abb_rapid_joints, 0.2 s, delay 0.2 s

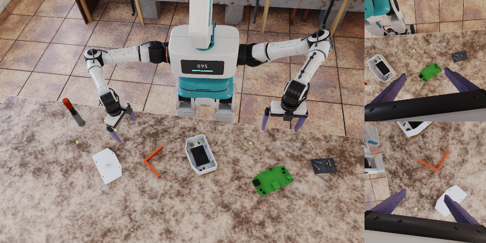R joints 111 77 -103 110 -80 93 -36, 395 -373 957, -1 6 -100, 93 -35 -3, 128. L joints -24 125 37 100 123 -92 29, 413 357 1087, 0 0 -100, 0 100 0, 128. Torso joints 334. Base. Camera 1091 85 2176, -53 -12 -84, -11 99 -7
T_ROB_R: MoveAbsJ [110.6,76.5,-102.9,110.3,-79.7,93.3,-35.5], vmax, fine, tool0;
T_ROB_R: g_MoveTo 128.0;
T_ROB_L: MoveAbsJ [-23.9,125.5,36.9,99.8,122.9,-91.7,29.1], vmax, fine, tool0;
T_ROB_L: g_MoveTo 128.0;
Set_torso [334.2];
Set_base [0.0,0.0,0.0];

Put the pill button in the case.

T_ROB_R: MoveAbsJ [119.3,74.2,-112.0,110.4,-80.3,93.1,-29.4], vmax, fine, tool0;
T_ROB_L: MoveAbsJ [-23.7,125.7,37.1,99.2,123.3,-92.2,28.8], vmax, fine, tool0;
Set_torso [328.6];
